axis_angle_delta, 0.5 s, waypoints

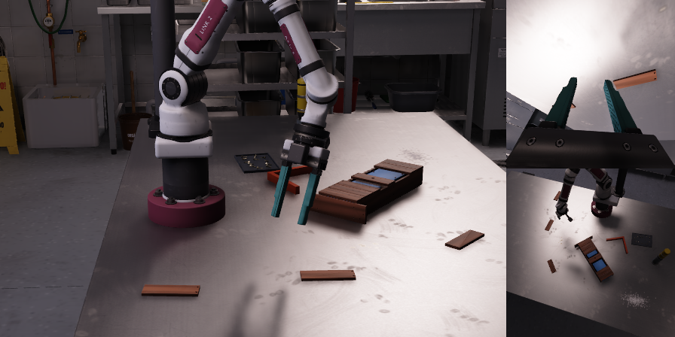R 201 -243 85, -27 -25 -93, 81 -58 -8, 46. Camera 49 -1636 621, 6 95 -30, 100 -6 -1

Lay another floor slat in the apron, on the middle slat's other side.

position: -9.1 -7.4 -0.3; rotation: 0.15 -0.27 -0.95 37.8
